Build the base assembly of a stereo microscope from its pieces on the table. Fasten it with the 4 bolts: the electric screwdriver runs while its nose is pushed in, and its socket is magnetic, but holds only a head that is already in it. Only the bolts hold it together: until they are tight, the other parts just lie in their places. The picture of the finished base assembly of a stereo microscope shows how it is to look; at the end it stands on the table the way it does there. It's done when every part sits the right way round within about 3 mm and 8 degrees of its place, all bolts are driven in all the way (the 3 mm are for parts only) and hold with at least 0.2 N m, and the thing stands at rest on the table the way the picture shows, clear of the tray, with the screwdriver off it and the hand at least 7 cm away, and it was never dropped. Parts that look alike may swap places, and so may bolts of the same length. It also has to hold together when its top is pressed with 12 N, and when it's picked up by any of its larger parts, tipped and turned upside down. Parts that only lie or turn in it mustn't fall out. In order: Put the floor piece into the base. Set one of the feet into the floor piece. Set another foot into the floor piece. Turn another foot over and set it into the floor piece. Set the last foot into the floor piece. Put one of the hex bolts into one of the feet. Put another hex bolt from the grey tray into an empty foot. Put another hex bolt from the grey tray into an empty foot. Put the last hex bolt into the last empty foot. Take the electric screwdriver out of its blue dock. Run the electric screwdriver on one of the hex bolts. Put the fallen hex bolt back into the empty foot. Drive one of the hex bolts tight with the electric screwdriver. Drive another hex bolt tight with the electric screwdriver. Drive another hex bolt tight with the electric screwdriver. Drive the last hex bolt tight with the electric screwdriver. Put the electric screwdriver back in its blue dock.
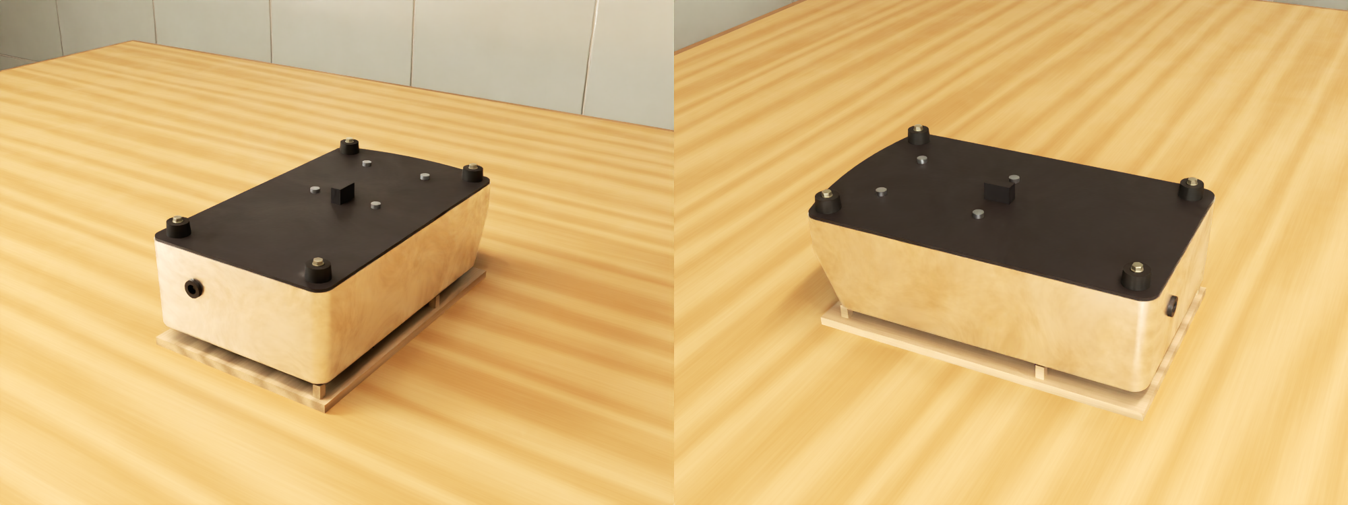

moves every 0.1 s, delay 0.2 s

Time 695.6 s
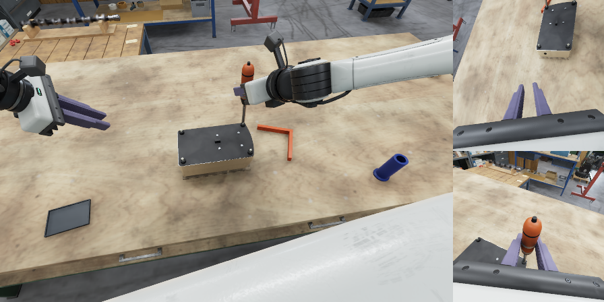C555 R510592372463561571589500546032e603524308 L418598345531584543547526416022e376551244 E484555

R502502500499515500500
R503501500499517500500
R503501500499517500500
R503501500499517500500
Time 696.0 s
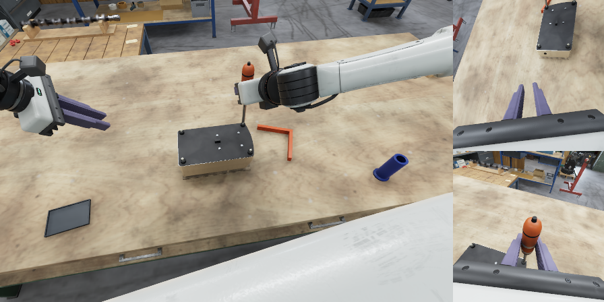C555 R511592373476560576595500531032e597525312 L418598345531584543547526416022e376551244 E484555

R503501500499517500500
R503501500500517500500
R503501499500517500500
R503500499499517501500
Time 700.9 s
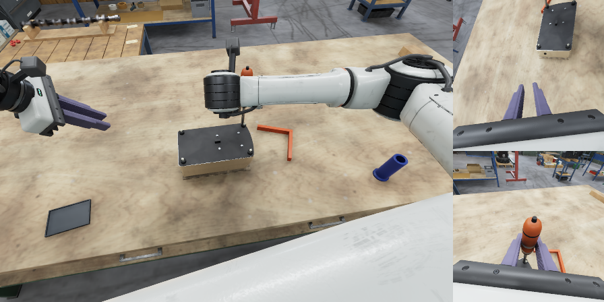C555 R514595373525560576595500469032e573551318 L418598345531584543547526416022e376552244 E484555

R501506499
R503505498
R503506498
hold
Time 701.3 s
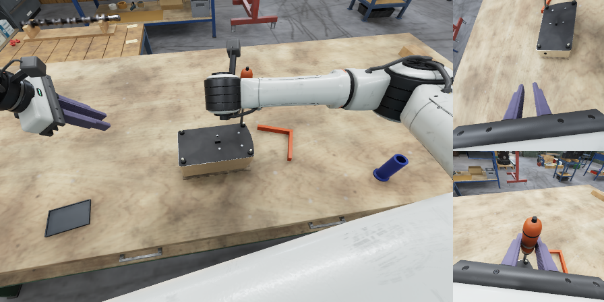C555 R513595373523560577595502470032e573551318 L418598345531584543547526416022e376551244 E484555

hold
R502507497
hold
R500506498
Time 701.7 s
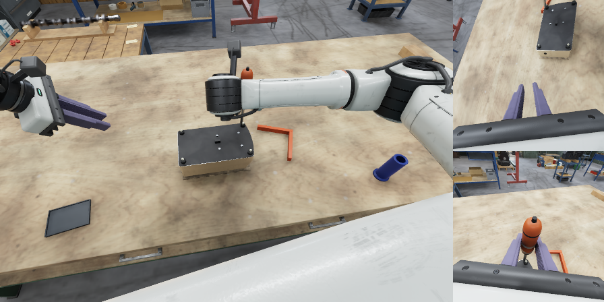C555 R514595373524559577595502469031e573552318 L418598345531584543547526416022e376551244 E484555

hold
hold
R499506499
hold
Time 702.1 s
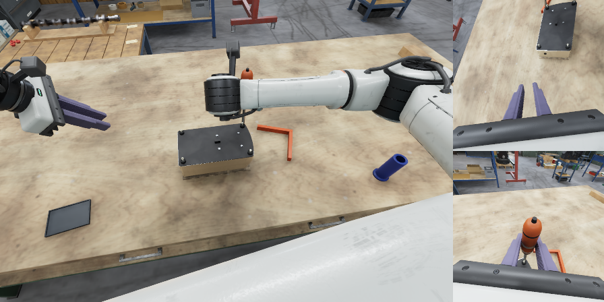C555 R514596373525559576595500469032e573552318 L418598345531584543547526416022e376551244 E484555

hold
R500507500
hold
R500506500
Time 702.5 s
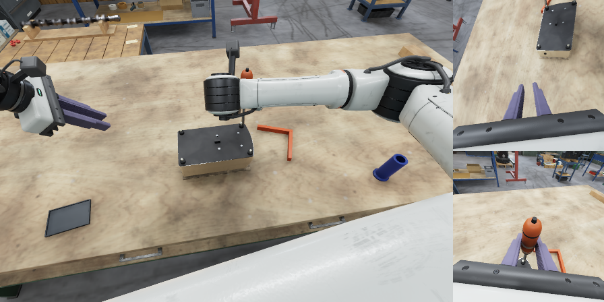C555 R514596373525560576595500469032e573551318 L418598345531584543547526416022e376552244 E484555

hold
hold
hold
hold
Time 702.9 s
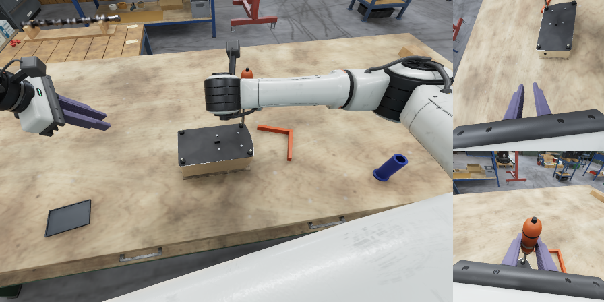C555 R514596373524560576595500470032e573552318 L418598345531584543547526416022e376552244 E484555

hold
Re500536488
hold
hold
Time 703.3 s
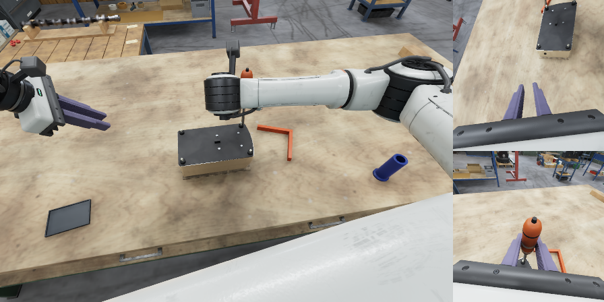C555 R514596373524560576595500469032e573552318 L418598345531584543547526416022e376552244 E484555

hold
R500505499
hold
R500506499
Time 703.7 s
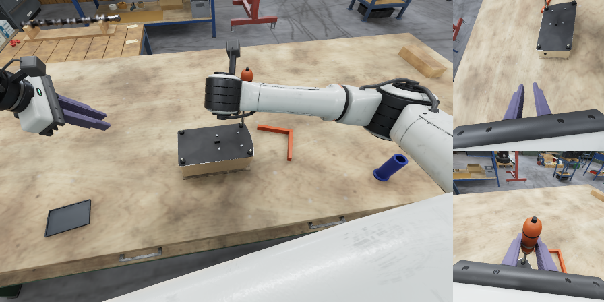C555 R514596373524560576595500470032e573560315 L418598345531584544547526416022e376551244 E484555

hold
hold
R500506500
R500507500
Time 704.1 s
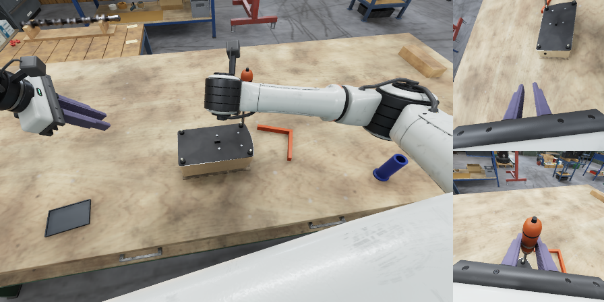C555 R514596373524560576595500469032e573560315 L418598345531584543547526416022e376551244 E484555

hold
hold
hold
hold
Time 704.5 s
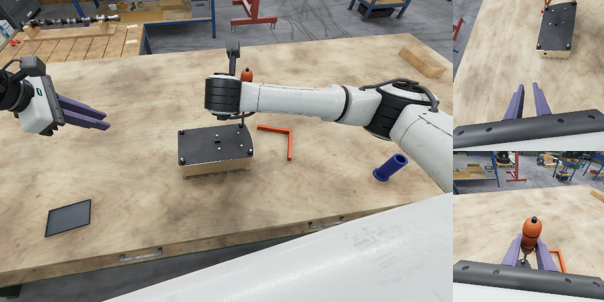C555 R514596373524560576595500470032e573560315 L418598345531584544547526416022e376551244 E484555

hold
hold
hold
hold
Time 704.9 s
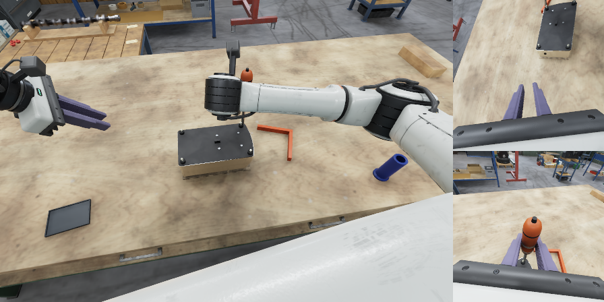C555 R514596373524560576595500470032e573560316 L418598345531584544547526416022e376551244 E484555

hold
hold
hold
R500506500
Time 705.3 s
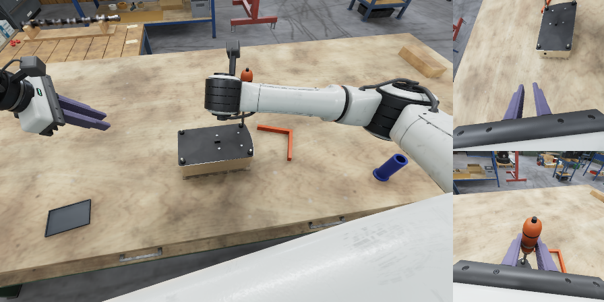C555 R514596373524560576595500470032e573560316 L418598345531584544547526416022e376551244 E484555

R500503500
R500498500e500495502
R500498499
hold
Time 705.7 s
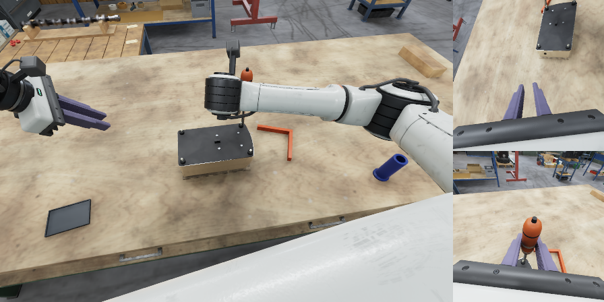C555 R514596373524560576595500470032e573560316 L418598345531584543547526416022e376551244 E484555

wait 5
R500501500
R500503500
R500504500
R500504500
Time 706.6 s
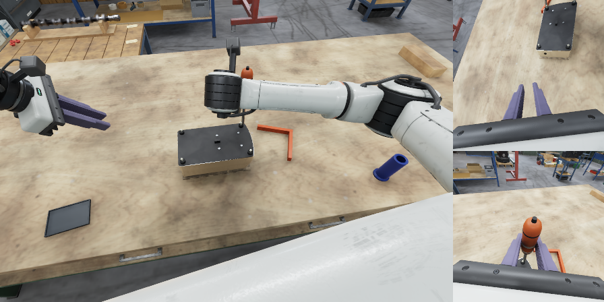C555 R514595372524560576595500469032e573559316 L418598345531584543547526416022e376551244 E484555

R500504500
R500505500
hold
hold
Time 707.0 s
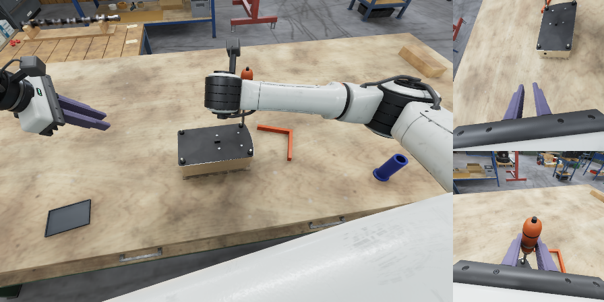C555 R514595373524560576595500470032e573559316 L418598345531584543547526416022e376551244 E484555

R500505500
hold
hold
R500505500
